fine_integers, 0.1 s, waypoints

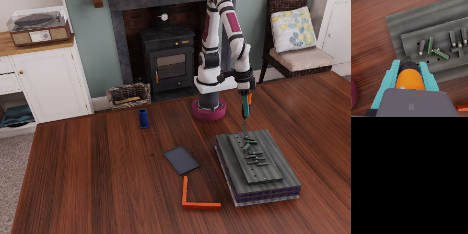R 313 41 964, 8 15 -98, 89 -45 0, 30. Camera 1127 -416 1604, -79 17 -59, 25 97 -5
31296,4084,96366,-25953,-15890,-2310,2959

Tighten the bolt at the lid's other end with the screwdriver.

31288,4077,95992,-26029,-15858,-2287,0
